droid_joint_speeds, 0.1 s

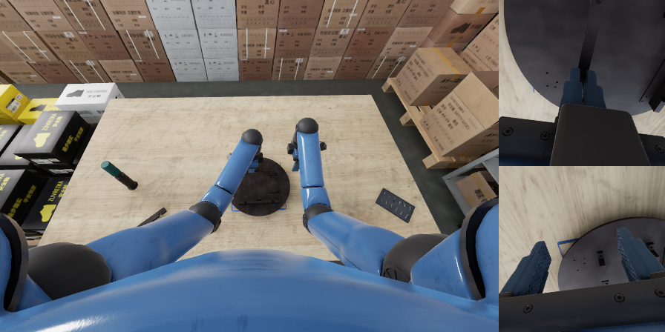R joints 0 19 87 0 -106 -90, 550 -216 111, 0 0 -100, -100 0 0, 80. L joints -28 25 73 0 -99 -61, 526 -20 83, 0 0 -100, -100 -1 0, 7. Torso joints 707. Base. Camera 97 -1 856, 50 -1 -87, -2 -100 0

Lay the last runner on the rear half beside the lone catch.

[0.00, 0.00, -0.01, 0.00, 0.00, 0.00, 0.14, -0.02, 0.23, -0.38, 0.00, 0.15, 0.02, 1.00, 0.000, 0.000, 0.000, 0.00]
